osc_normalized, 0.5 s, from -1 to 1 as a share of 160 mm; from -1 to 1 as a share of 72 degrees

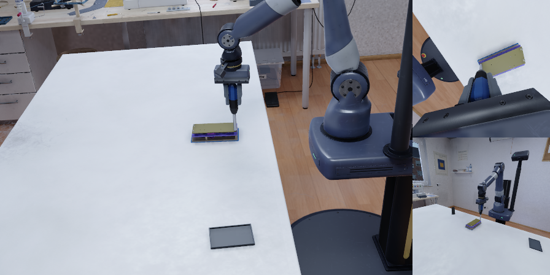R 419 -73 148, 0 -1 -100, 99 -16 0, 28. Base. Camera 447 1427 900, 4 -86 -51, -100 0 -8

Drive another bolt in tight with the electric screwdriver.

[-0.002, 0.000, -0.007, 0.000, 0.000, 0.000, 1.00, 0.000, 0.000, 0.000]
